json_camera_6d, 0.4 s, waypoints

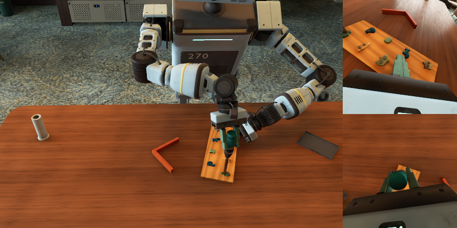R 204 106 1014, 12 96 26, -96 18 -21, 33. L 231 110 1253, -85 50 18, -19 -61 77, 0. Base. Camera 893, 0 -78 -63
{"right": {"position": [0.204, 0.106, 1.014], "rotation": [0.251, 0.220, -0.943, -0.961, 0.176, -0.214], "gripper": 0.033}, "left": {"position": [0.231, 0.110, 1.253], "rotation": [-0.495, -0.618, -0.611, -0.193, -0.607, 0.771], "gripper": 0.000}, "base": [0.000, 0.000, 0.000]}

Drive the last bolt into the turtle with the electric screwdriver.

{"right": {"position": [0.207, 0.096, 1.004], "rotation": [0.250, 0.224, -0.942, -0.961, 0.176, -0.214], "gripper": 0.000}, "left": {"position": [0.234, 0.119, 1.263], "rotation": [-0.521, -0.596, -0.612, -0.191, -0.617, 0.763], "gripper": 0.000}, "base": [0.000, 0.000, 0.000]}
